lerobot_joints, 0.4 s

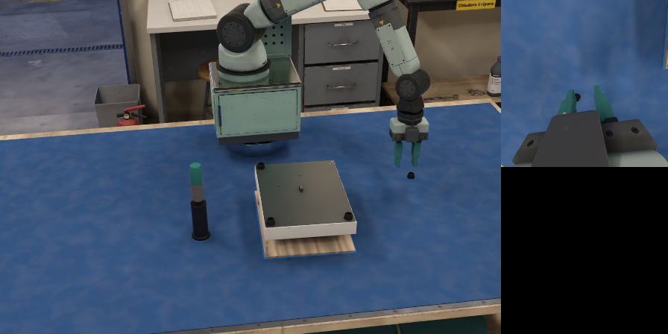R joints -61 54 -9 96 7 28 54, 315 382 80, 8 -1 -100, -10 -100 0, 36. Camera 1823 -196 1024, -85 8 -52, 11 99 -3
{"j1.pos": -61.0, "j2.pos": 54.4, "j3.pos": -9.3, "j4.pos": 96.3, "j5.pos": 7.4, "j6.pos": 28.1, "j7.pos": 54.4, "grip.pos": 38}

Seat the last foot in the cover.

{"j1.pos": -62.0, "j2.pos": 58.5, "j3.pos": -5.4, "j4.pos": 91.9, "j5.pos": 8.6, "j6.pos": 30.0, "j7.pos": 53.9, "grip.pos": 38}
